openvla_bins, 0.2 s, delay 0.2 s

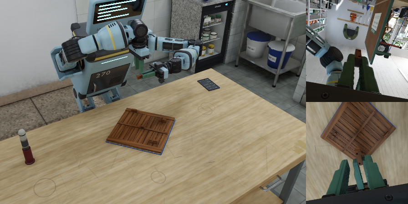R -70 -167 1520, -3 82 57, -57 -48 67, 28. L -50 -135 1563, -82 31 -48, 57 48 -67, 10. Base. Camera 1143, 3 -82 -57

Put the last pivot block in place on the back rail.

125 127 130 128 128 128 65 125 126 129 128 128 128 0 128 128 128
